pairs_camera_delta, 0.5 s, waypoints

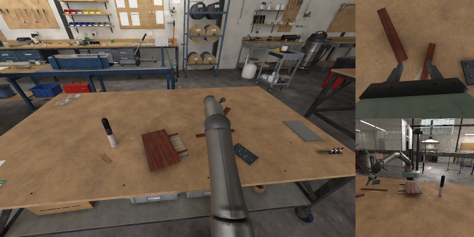R 306 3 992, 48 48 73, 53 50 -68, 64. Base. Camera 1455, 0 -80 -60

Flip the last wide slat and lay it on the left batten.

position x=+13 y=-9 z=+86 rotation rx=+4.8 ry=-12.8 rz=-15.8 | base forward=+0 left=-1 turn_left=+0.0
